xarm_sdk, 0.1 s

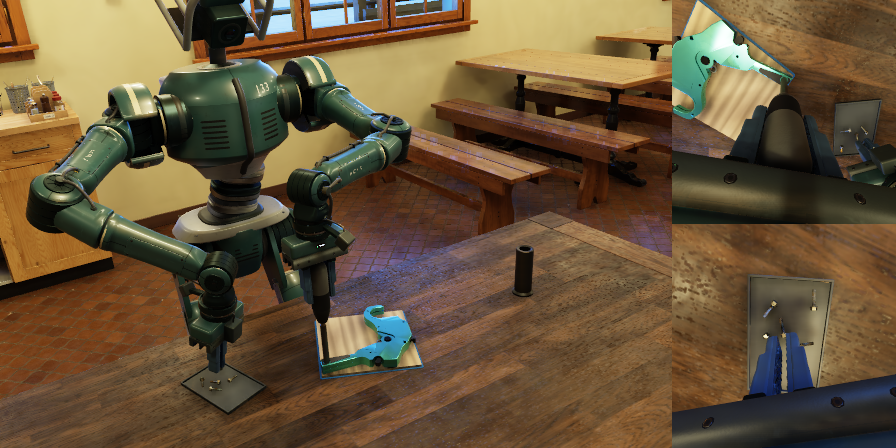R 409 -217 53, -16 -12 -98, -59 81 0, 7. L 497 -26 184, 0 0 -100, 0 -100 0, 36. Base. Camera 1383 -444 740, -81 43 -39, 49 87 -7
right.set_servo_cartesian([409.0, -217.0, 53.2, 179.9, -11.4, -144.0])
right.set_gripper_position(55)
left.set_servo_cartesian([497.4, -26.0, 184.0, -179.7, 0.1, 0.1])
left.set_gripper_position(275)
base.move(0.0, 0.0, 0.0)

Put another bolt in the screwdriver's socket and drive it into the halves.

right.set_servo_cartesian([397.5, -225.5, 52.1, 179.8, -14.9, -145.0])
right.set_gripper_position(66)
left.set_servo_cartesian([497.3, -25.8, 179.5, -179.7, 0.2, 0.0])
left.set_gripper_position(3)
